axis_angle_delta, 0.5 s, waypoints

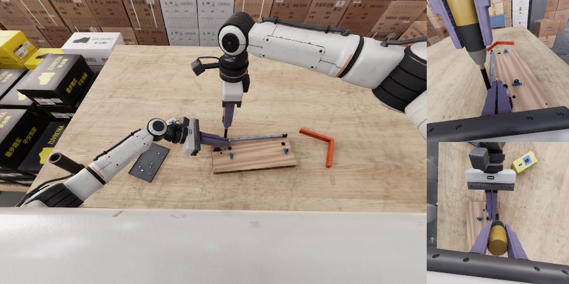R 495 -40 162, 0 0 -100, 100 0 0, 34. L 473 -43 41, 10 -89 -44, -99 -11 0, 2. Base. Camera 138 1 594, 52 1 -86, 1 -100 0

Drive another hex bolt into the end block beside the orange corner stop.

right position: 0.0 0.0 0.0; rotation: -0.66 0.75 -0.07 0.3; gripper: 2.4
left position: -0.9 -1.2 1.8; rotation: -0.02 0.02 1.00 3.9; gripper: 0.3
base: 0.0 0.0 0.0
